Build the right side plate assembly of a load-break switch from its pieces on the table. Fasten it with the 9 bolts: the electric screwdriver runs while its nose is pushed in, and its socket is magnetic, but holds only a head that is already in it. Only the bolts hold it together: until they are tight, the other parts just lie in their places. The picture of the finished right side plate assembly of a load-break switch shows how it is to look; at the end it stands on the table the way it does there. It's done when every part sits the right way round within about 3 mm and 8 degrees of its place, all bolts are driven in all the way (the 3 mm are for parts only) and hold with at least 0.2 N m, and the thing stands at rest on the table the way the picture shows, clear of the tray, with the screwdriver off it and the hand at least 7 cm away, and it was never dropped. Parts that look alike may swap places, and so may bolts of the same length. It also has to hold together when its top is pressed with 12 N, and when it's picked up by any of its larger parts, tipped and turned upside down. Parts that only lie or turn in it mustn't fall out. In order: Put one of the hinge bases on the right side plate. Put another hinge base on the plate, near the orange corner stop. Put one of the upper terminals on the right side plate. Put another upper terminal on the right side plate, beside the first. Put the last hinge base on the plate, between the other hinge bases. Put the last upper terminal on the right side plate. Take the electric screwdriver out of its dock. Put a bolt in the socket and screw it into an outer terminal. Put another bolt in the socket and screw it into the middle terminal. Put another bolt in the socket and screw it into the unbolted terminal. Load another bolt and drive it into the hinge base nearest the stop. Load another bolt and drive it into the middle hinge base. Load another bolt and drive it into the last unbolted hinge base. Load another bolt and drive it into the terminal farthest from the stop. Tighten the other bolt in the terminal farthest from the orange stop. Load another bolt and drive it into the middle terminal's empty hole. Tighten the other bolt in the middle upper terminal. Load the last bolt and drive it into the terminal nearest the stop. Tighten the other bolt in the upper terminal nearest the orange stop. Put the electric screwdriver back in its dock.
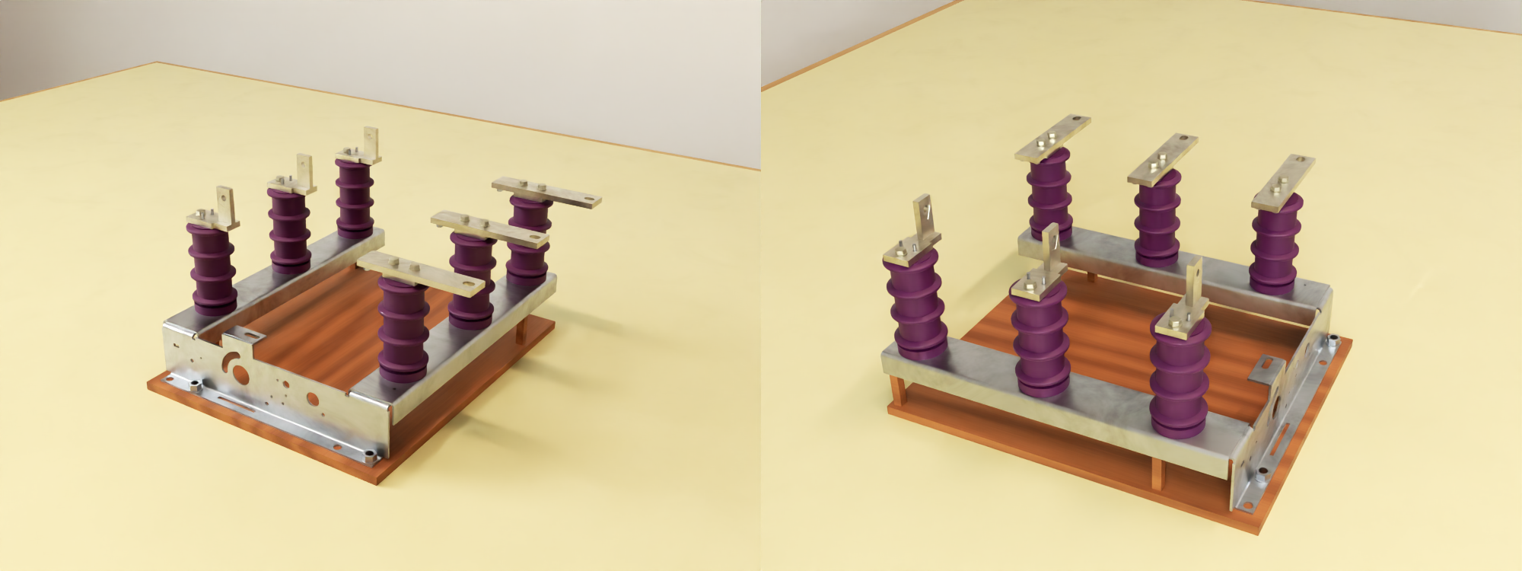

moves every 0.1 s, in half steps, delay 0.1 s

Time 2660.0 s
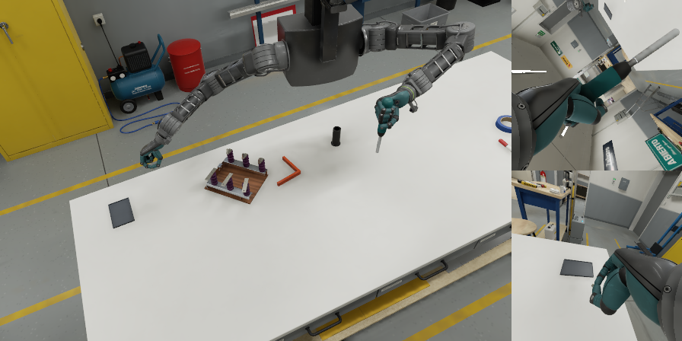C546 R360792546495595470400493496000t518538606i519550608m507544567r490541559e427752644 L586700487484504401599497484000t535437603i519464569m505465569r491467563e677691597

R540530521
R540532521
R540532521 Li502492488
R536528520e521506526
R531526517i501498498
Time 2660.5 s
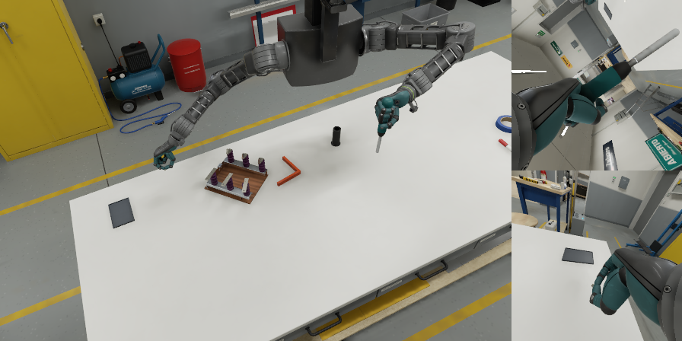C546 R371800552495595470400493496000t518538606i519550608m507544567r490541559e434756652 L586700487484504401599497484000t536437603i520464569m505465569r491467563e677691597

R524520513 Lr499492491
R518512508
R509508504 Lm501489491
R502502501t500503498
R500500500 Lm500489491
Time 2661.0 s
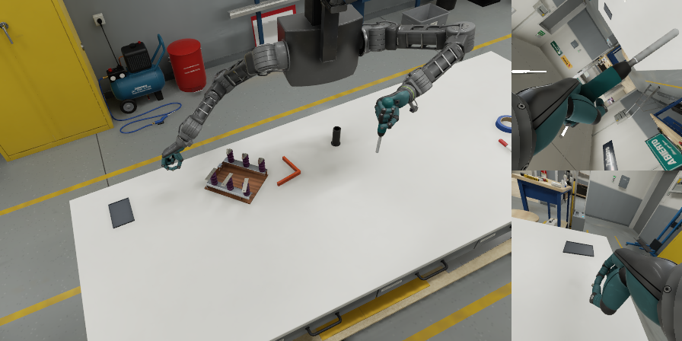C546 R377805555495595470400493496000t518538606i520551608m507544567r490541559e438758656 L586700487484504401599497484000t536437603i520464569m506465569r491467562e677691597

hold
hold
hold
Li501492487
hold
hold
Lr500491491
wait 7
Lm499489491
hold
hold
hold
hold
Lr499491492
Ri500498499
Lm500489491
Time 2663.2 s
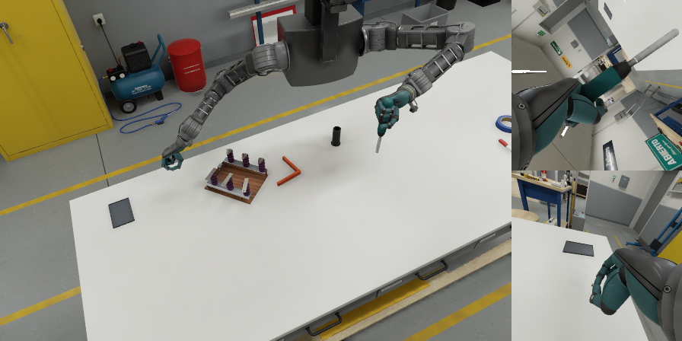C546 R377805555495595470400494496000t518538606i520551608m507544567r490541559e438758656 L586700487484504401599497484000t536437603i520464569m505465569r491467562e677691597

Li500492488
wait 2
Lr499492491
hold
Li501492487
hold
Rt500504498
R501500498
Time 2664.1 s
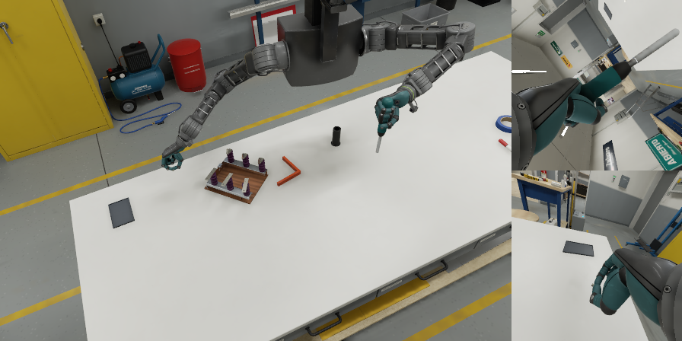C546 R377805555495595470400494496000t518538606i520551608m507544567r490541559e438758656 L586700487484504401599497484000t535437603i519464569m505465569r491467562e677691597

R503500495500498500500 B500500498
R504500493 B500500497
R504500491 Li502492488 B500500497
R504498491500498500500 B500500496
R505500488 B501500495
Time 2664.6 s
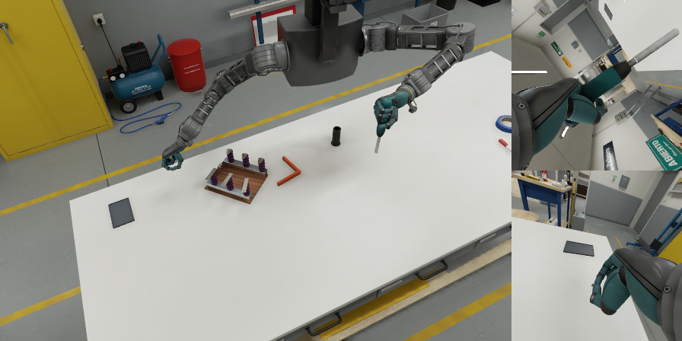C546 R377805555495595470400494496000t518538606i520551608m507544567r490541559e438758656 L584700487483504401599497483000t536437603i520464569m505465569r491467562e676691596

R507500486500498500500 B501500494
R508500484500498500500 B500500494
R508500484500496500500 B500500493
R510500481500496500500 B501500492
R509500479500496500500e491498490 B501500491
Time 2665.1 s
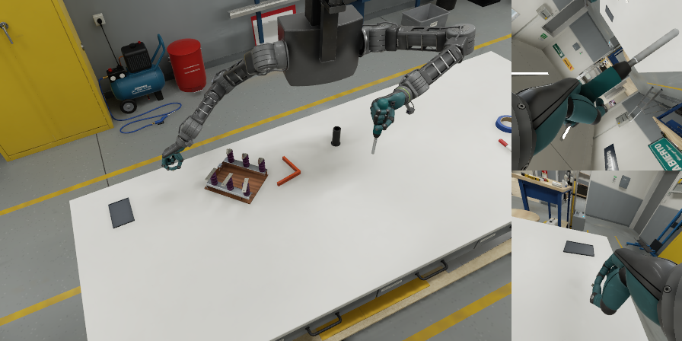C546 R377805555495595470400493496000t518538606i520551608m507544567r490541559e437759656 L581700486481504402598497481000t536437603i520464569m505465569r491467562e675691593

R511500477500496500500 B501500490
R513500476500496500500 B500500489
R514500474500496500500 B500500489
R514500472500496500500 Li501492488 B501500488
R515500469500494500500 B501501487
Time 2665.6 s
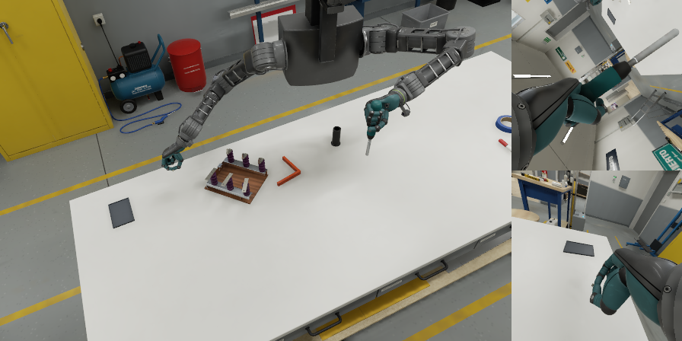C546 R377805555495595470400493496000t518538606i520551608m507544567r490541559e436759656 L575700484477504403597497477000t536437603i520464569m505465569r491467562e673691588

R515500469500494500500e488498484 B501501486
R518500471500494498500 B501500486
R516498465500494500500 Lr500491491 B501500485
R518498463500494500500 Lm501489491 B501500485
R520502462500494500500 B501500484
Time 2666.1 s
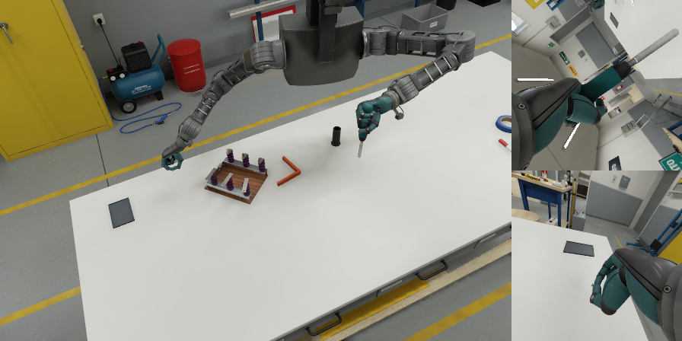C546 R377805554495595470400493496000t518538606i520551608m507544567r490541559e435760657 L566700482472504404596497472000t536437603i520464569m505465569r491467562e671691581

R520500462500492500500e486498479 Lm500489491 B501501483
R521500460500492500500 B501501482
R521500460500492500500 B502500482
R521500458500492500500 B502500481
R522498455500492500500 B501501481
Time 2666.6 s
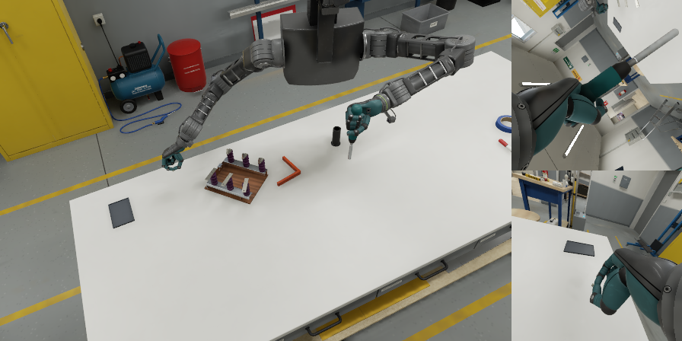C546 R377805554495595470400493495000t518538606i520551608m507544567r490541559e433760657 L556700481466504406594497465000t536437603i520464569m506465569r491467562e667691572

R524500455500492500500e485498473 B501501480
R524502455500492498500 B501500480
R521498452498492499500 B501501479
R523498451498492500500 B502501479
R529502452500492500500e484498469 B502500478
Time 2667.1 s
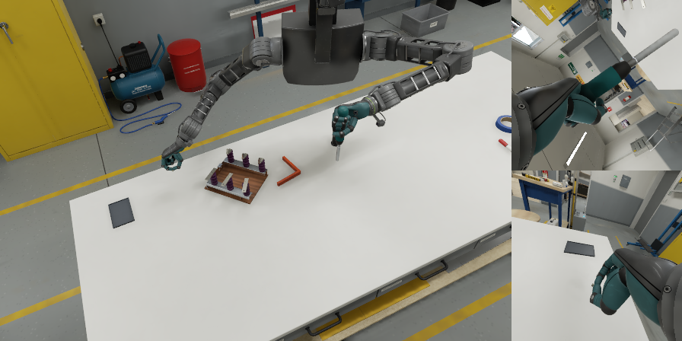C546 R377805554495595469400494496000t518538606i520551608m507544567r490541559e431761658 L544700480458504409591497458000t536437603i520464569m506465569r491467562e662691563

R524498449500492500500 B501501478
R523498451500490500500 Lr499492492 B501501478
R529502450500490500500 B502501477
R526500446500490500500 B502501477
R524498447500490500500e485498465 B502501476
